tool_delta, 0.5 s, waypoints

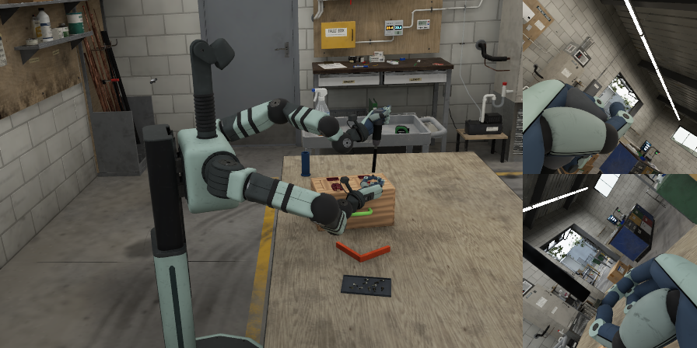R 356 656 1705, 19 -27 94, 98 5 -19, 0, tips 15 34 90, 16 45 91, 5 38 52, -8 36 47. L 418 428 1689, 95 -23 -22, -15 27 -95, 0, tips 32 -52 87, 17 -31 67, 5 -28 63, -7 -24 58. Base. Camera 892, -2 34 94, 100 5 0

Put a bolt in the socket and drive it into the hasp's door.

R501500500498501500500t500506497i501493496r500500500 L498501499500500500500t496489493i500495476m501491478r501487483 B500500500
